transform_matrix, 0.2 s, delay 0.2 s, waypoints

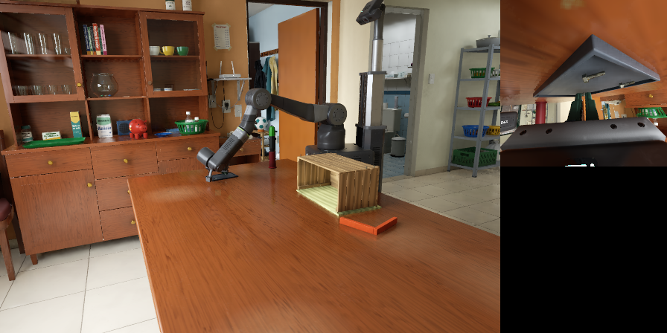R 635 -5 778, -36 -76 -54, 91 -42 0, 6. Base. Camera 626 1699 1210, -7 -97 -23, -100 8 -3
matrix: 0.228 0.906 -0.356 0.635 0.490 -0.423 -0.762 -0.005 -0.841 -0.001 -0.541 0.778; gripper: 0.006
base: 0.000 0.000 0.000

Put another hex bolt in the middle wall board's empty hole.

matrix: 0.227 0.909 -0.351 0.635 0.501 -0.418 -0.758 -0.004 -0.835 -0.003 -0.550 0.782; gripper: 0.000
